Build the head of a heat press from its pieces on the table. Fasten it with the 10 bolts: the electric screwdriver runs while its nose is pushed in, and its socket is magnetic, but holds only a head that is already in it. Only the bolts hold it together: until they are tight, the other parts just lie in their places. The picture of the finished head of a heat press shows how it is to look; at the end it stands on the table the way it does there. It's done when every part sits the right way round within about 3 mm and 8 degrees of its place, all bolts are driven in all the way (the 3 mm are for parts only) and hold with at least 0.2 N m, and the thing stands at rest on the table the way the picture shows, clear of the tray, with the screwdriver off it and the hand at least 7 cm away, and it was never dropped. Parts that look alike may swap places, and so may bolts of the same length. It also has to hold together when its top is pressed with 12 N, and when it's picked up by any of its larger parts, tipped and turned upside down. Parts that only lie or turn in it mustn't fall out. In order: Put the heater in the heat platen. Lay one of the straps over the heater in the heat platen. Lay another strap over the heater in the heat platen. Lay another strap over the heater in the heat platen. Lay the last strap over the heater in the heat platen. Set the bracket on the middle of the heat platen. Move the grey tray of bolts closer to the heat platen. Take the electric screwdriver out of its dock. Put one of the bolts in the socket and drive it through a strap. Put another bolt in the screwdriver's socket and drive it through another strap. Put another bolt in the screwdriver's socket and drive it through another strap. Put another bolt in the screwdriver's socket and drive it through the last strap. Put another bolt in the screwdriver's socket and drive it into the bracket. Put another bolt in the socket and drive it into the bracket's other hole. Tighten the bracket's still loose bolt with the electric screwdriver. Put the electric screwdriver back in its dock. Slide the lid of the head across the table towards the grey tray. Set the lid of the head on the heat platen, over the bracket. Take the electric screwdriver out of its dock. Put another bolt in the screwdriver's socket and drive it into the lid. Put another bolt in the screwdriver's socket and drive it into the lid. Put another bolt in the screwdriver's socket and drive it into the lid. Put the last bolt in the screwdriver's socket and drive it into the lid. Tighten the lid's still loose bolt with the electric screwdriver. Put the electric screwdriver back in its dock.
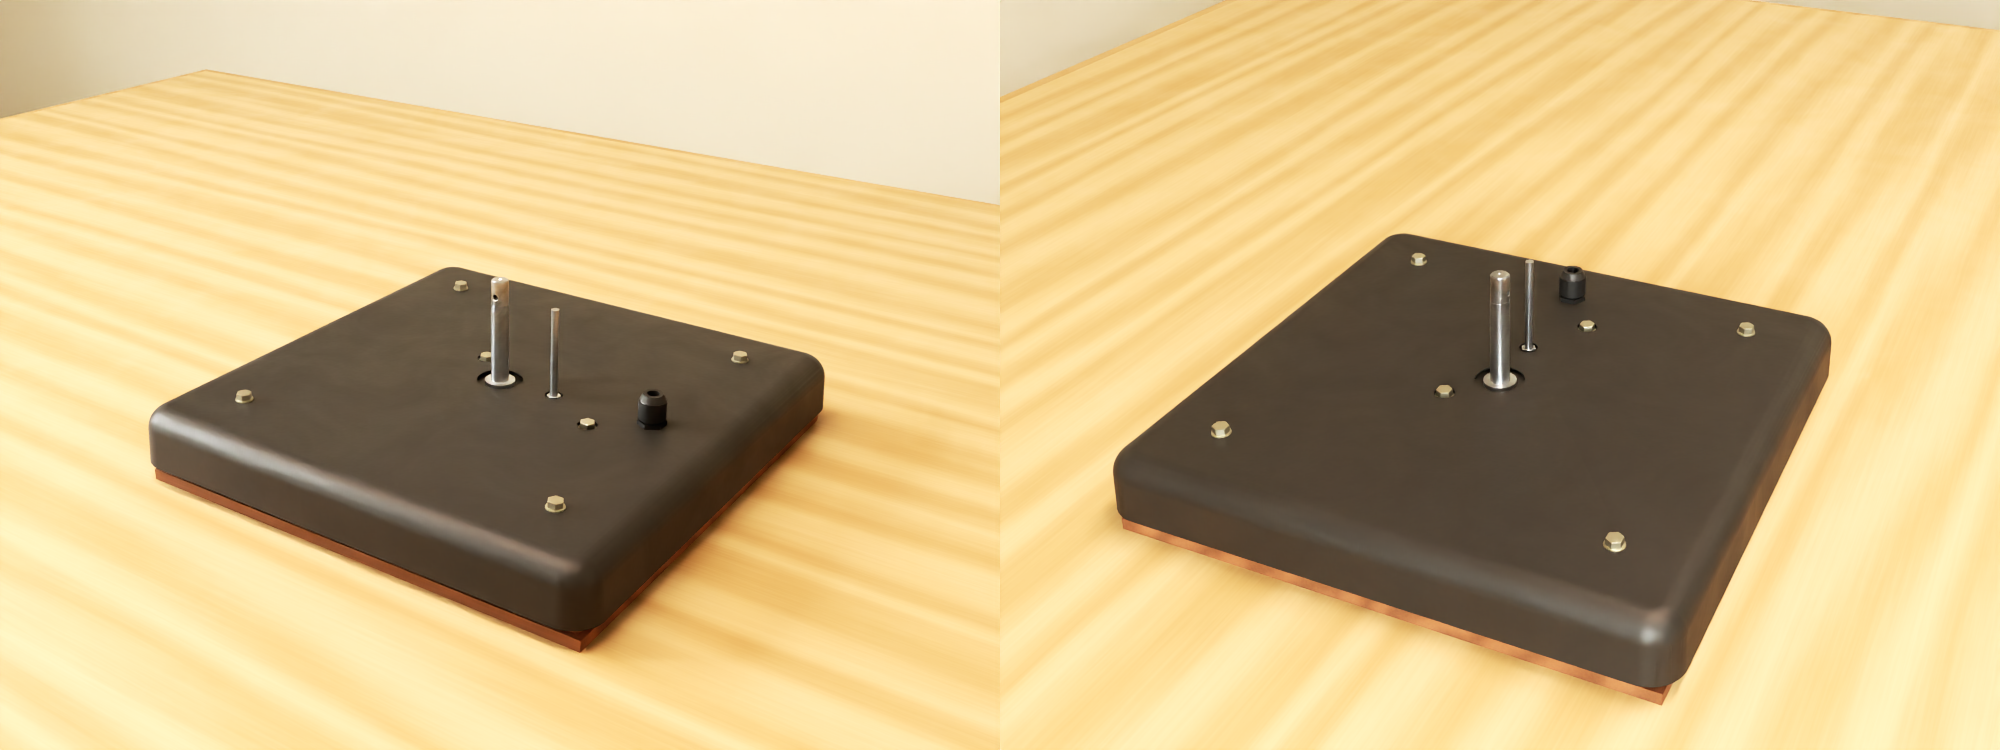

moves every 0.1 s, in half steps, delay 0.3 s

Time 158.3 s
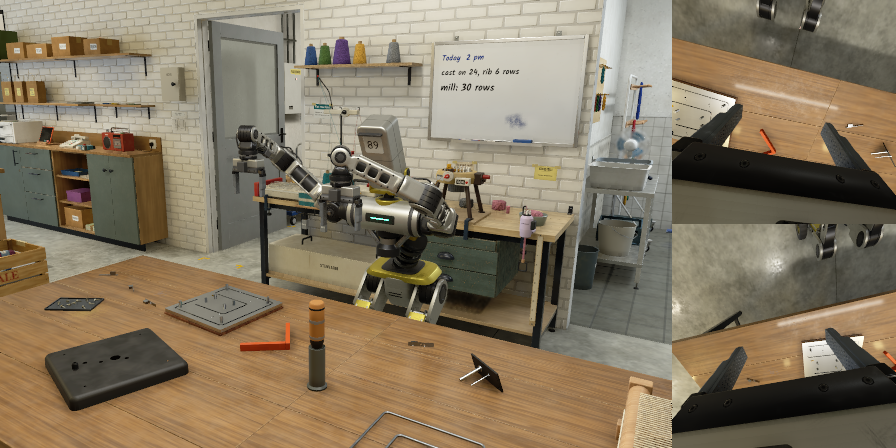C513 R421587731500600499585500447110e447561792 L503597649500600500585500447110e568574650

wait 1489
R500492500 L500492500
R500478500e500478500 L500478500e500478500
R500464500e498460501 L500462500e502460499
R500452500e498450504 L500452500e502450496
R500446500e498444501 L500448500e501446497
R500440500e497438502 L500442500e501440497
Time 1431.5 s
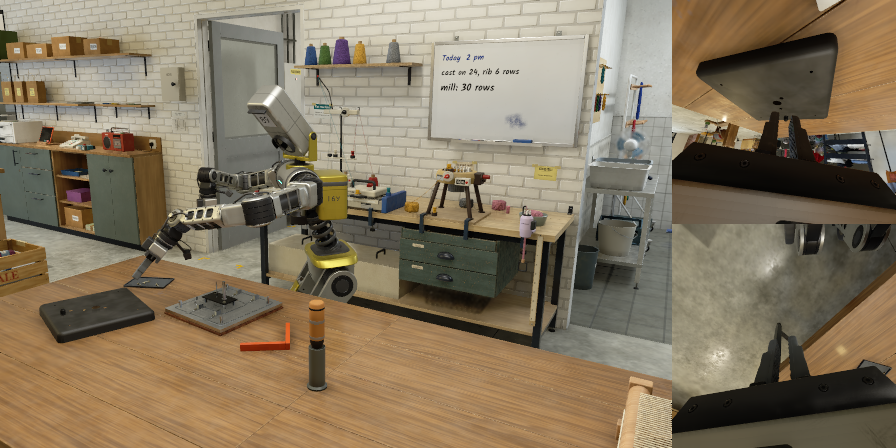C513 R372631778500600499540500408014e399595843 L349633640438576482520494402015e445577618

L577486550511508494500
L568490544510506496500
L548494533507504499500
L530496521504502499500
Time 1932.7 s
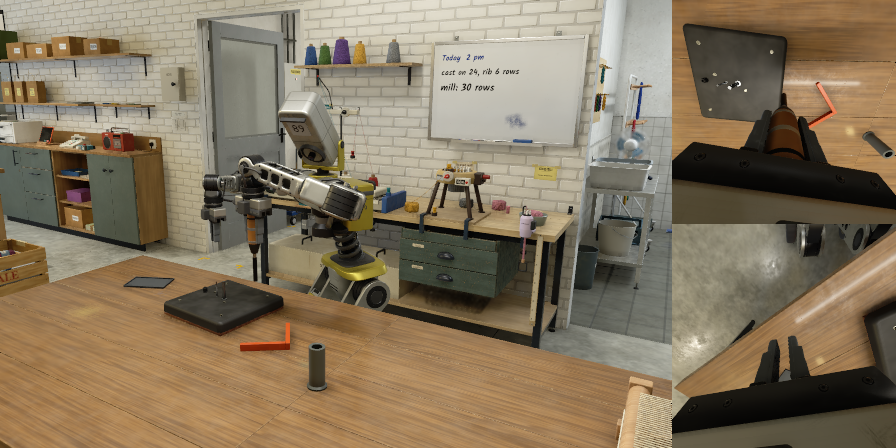C513 R388631732500600500559500419014e399588802 L441601624500600500571500430035e502565590

L518496417
L516496409
L516496406500498500500
L519498407
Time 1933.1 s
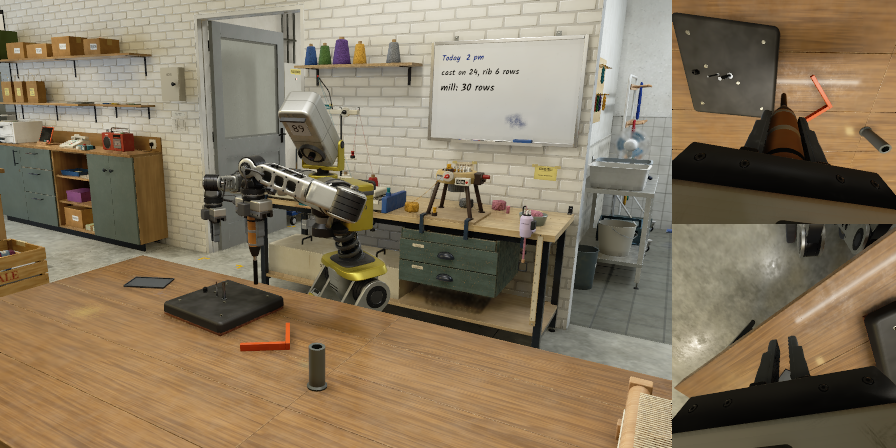C513 R388631732500600500559500419014e399588802 L443601614500600500571500430035e507567590

L520498409
L523498409
L527498409e519500501
L530498410498498501500
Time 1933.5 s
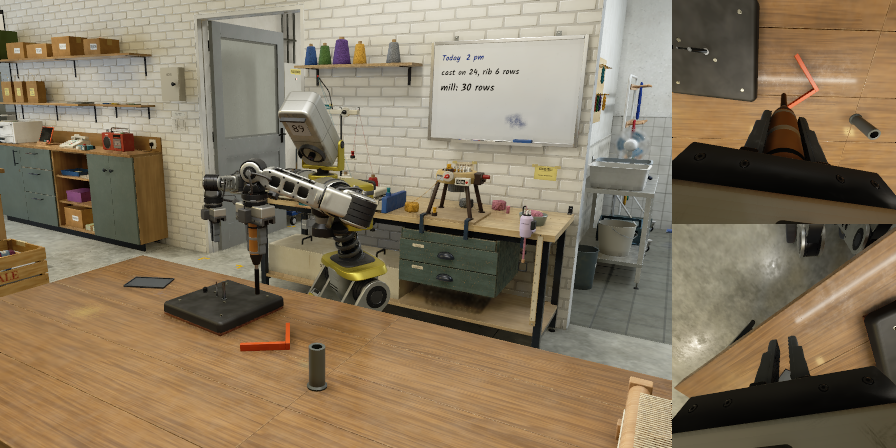C513 R388631732500600500559500419014e399588802 L446601594500600501572501431035e514570589

L534496413
L540498416
L547496419
L552494421497498499500
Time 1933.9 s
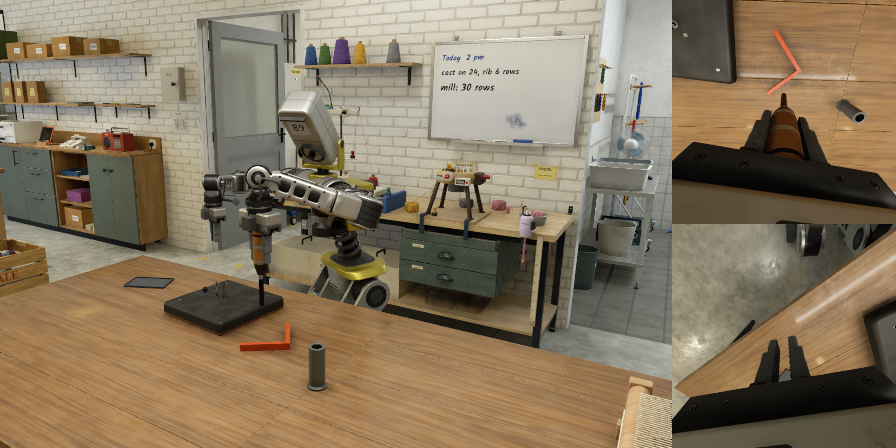C513 R388631732500600500559500419014e399588802 L452601573500600501572501431035e518571589

L558494424
L563496428
L569496434
L574494440500498500500
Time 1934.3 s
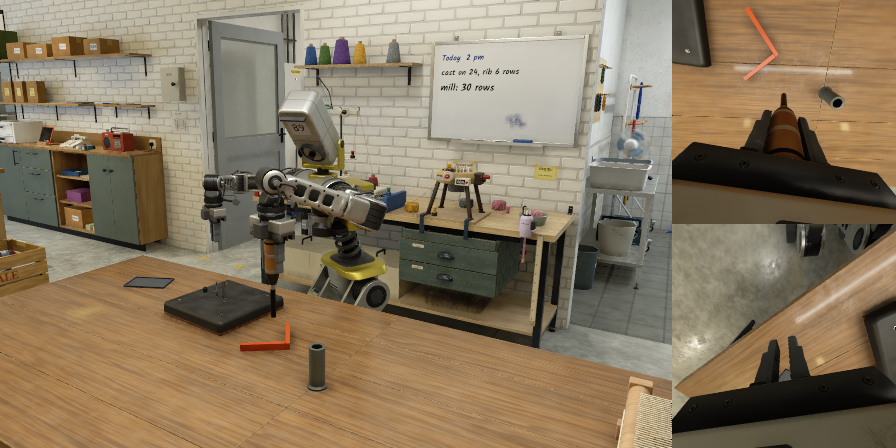C513 R388631732500600500559500419014e399588803 L463600555500600501573500432035e520572589

L576496447
L569502452
L550512463
L522526481
